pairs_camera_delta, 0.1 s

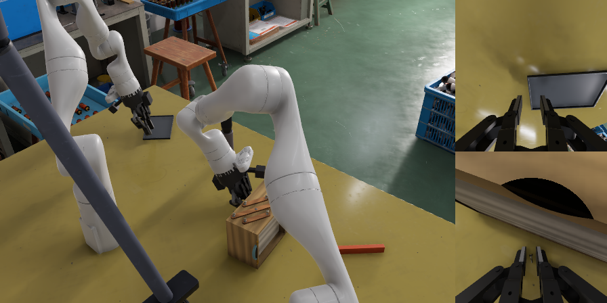R 61 149 1334, 45 77 46, -22 59 -78, 16. L -274 -87 1630, 31 77 55, 8 -60 80, 30. Camera 945, -4 -80 -60

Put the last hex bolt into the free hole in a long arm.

R: position x=+0 y=+1 z=+1 grip=-4
